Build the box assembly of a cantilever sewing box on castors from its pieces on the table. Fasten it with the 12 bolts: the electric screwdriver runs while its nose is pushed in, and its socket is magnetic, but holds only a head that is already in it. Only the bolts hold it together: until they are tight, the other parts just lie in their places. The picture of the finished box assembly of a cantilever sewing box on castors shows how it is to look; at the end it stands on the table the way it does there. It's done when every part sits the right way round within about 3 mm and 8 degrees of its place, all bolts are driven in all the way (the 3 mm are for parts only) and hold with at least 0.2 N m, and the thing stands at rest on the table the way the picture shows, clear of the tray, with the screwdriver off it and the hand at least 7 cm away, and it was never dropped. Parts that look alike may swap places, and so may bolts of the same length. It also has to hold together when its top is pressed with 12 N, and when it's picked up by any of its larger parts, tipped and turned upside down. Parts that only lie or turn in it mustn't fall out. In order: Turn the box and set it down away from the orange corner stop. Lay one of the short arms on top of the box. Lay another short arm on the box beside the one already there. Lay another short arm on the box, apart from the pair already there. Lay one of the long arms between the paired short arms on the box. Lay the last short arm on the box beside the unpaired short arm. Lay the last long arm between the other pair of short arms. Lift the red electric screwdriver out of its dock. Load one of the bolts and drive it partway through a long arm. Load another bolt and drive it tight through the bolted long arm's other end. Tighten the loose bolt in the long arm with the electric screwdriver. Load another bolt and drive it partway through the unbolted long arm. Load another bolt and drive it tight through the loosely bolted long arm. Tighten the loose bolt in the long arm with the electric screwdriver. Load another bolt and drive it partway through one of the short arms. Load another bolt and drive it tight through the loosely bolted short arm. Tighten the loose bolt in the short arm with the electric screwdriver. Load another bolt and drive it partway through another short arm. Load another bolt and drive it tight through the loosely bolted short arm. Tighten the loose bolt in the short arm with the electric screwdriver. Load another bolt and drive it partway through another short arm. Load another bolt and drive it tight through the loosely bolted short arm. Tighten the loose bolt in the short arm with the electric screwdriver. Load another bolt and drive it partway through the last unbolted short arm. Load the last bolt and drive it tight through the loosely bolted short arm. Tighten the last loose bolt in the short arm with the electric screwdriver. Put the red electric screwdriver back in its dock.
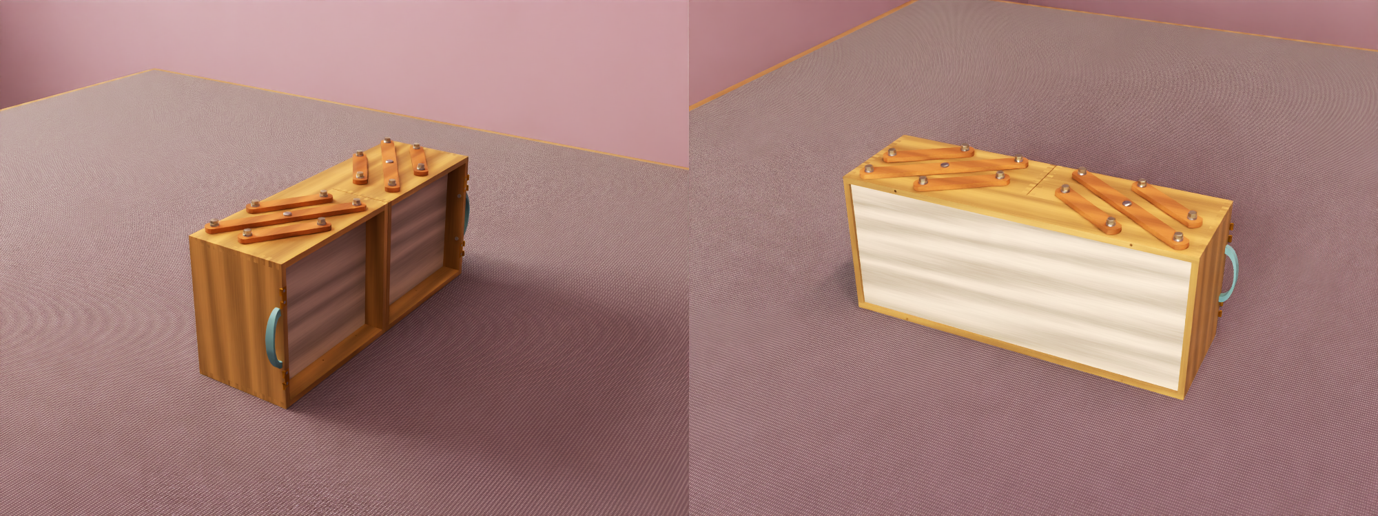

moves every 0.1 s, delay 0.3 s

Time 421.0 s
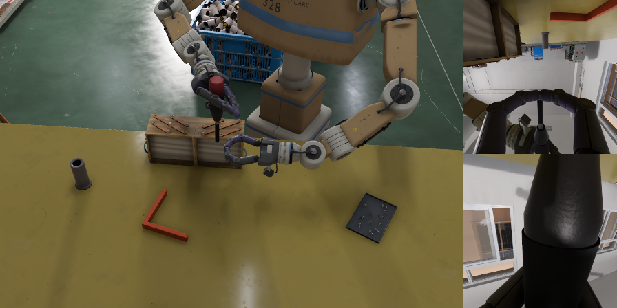C544 R496665454527500404596501527000t500523643i500530658e457668575 L495711471401502514486500401000t500507630i500493630e612681490

Rt501539458i499439478 L497498502
Rt501538460i499439478
Rt501539458i499439478 L500499502500500501500
Rt501538460i499439478
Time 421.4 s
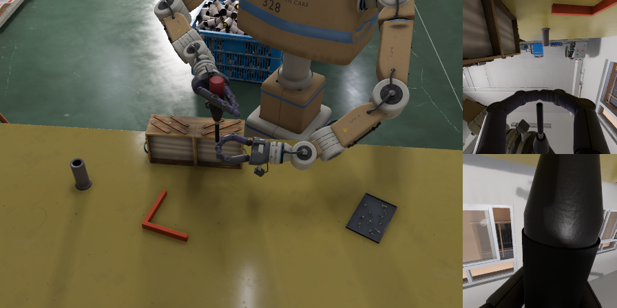C544 R496665454527500404596501527000t500523643i500530658e457668575 L491710472401501514486500401000t500507630i500493630e606683491

Rt501539458i499439478
Rt501538460i499439478
Rt501539458i499439478
Rt501538460i499439478
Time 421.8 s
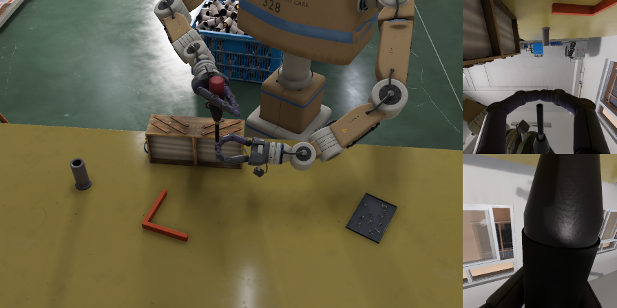C544 R496665454527500404596501527000t500523643i500530658e457668575 L491711472401500514486500401000t500507630i500493630e605683492

Rt501539458i499439478
Rt501538460i499439478
Rt501539458i499439478
Rt501538460i499439478
Rt501539458i499439478
Rt501538460i499439478
Rt501539458i499439478
Rt501538460i499439478
Rt501539458i499439478
Rt501538460i499439478
Rt501539458i499439478
Rt501538460i499439478
Rt501539458i499439478
Rt501538460i499439478
Rt501539458i499439478
Rt501538460i499439478
Rt501539458i499439478
Rt501538460i499439478
Rt501539458i499439478
Rt501538460i499439478
Rt501539458i499439478
Rt501538460i499439478
Rt501539458i499439478
Rt501538460i499439478
Rt501539458i499439478
Rt501538460i499439478
Rt501539458i499439478
Rt501538460i499439478
Rt501539458i499439478
Rt501538460i499439478
Rt501539458i499439478
Rt501538460i499439478
Rt501539458i499439478
Rt501538460i499439478
Rt501539458i499439478
Rt501538460i499439478
Rt501539458i499439478
Rt501538460i499439478
Rt501539458i499439478
Rt501538460i499439478
Rt501539458i499439478
Rt501538460i499439478
R500499502501499500500t501539458i499439478
R500501502501498500500t501538460i499439478
R500502502501497500500t501539458i499439478
R500502502t501538460i499439478 L500497501
R499501502501498500500t501539458i499439478
Rt501538460i499439478
Rt501539458i499439478 L501498502
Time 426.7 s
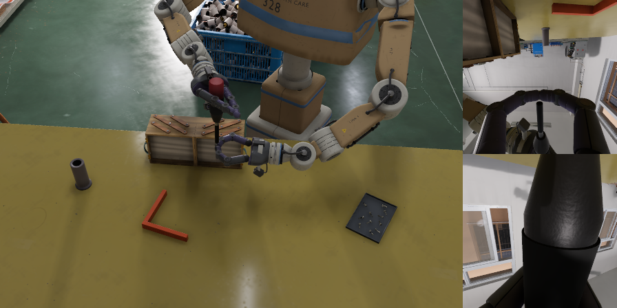C544 R496667454530500405595501530000t500523643i500530658e457668575 L491711472401500514486500401000t500507630i500493630e605683492

R500498502t501538460i499439478
Rt501539458i499439478
Rt501538460i499439478
Rt501539458i499439478
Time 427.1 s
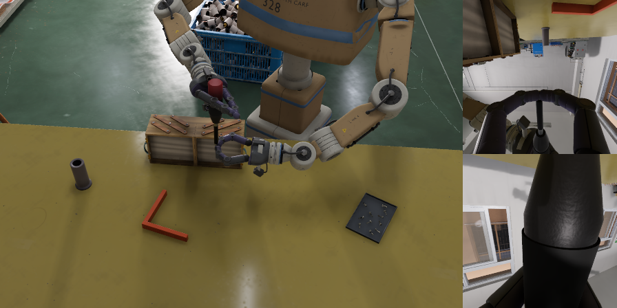C544 R496667454531500405595500531000t500523643i500530658e457668575 L491710472401500514486500401000t500507630i500493630e605683492

Rt501538460i499439478
Rt501539458i499439478
Rt501538460i499439478
Rt501539458i499439478
Rt501538460i499439478
Rt501539458i499439478
Rt501538460i499439478
Rt501539458i499439478
Rt501538460i499439478
Rt501539458i499439478
Rt501538460i499439478
Rt501539458i499439478
Rt501538460i499439478
Rt501539458i499439478
Rt501538460i499439478
Rt501539458i499439478
Rt501538460i499439478
Rt501539458i499439478
R500499502t501538460i499439478
R500500502t501539458i499439478
R500500501t501538460i499439478
R500500501500499500500t501539458i499439478
R500500502500498500500t501538460i499439478
R501499503501497500500t501539458i499439478
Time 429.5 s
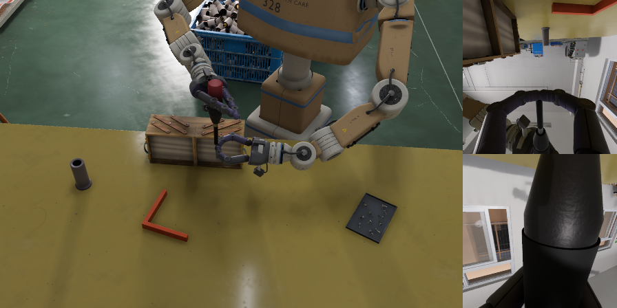C544 R496668454531500405595500531000t500523643i500530658e457668575 L491710472401500514486500401000t500507630i500493630e605683492

R502498503501496500500t501538460i499439478
R503498503500496500500t501539458i499439478
Rt501538460i499439478
R500499501501500501500t501539458i499439478
